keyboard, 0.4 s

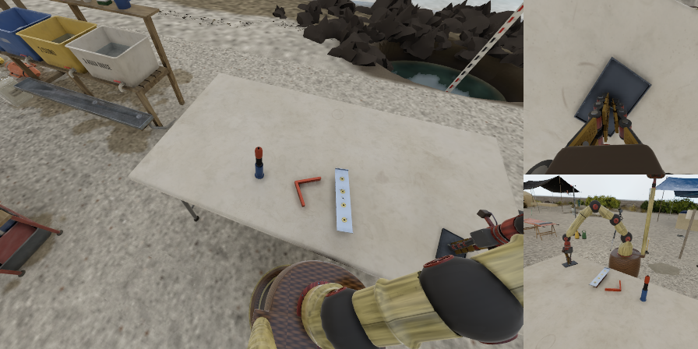R 775 830 172, -1 100 0, -100 -1 -1, 6. Base. Camera 853, 0 85 53, 100 0 0

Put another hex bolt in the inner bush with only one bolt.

> d3 r11 w30 q10
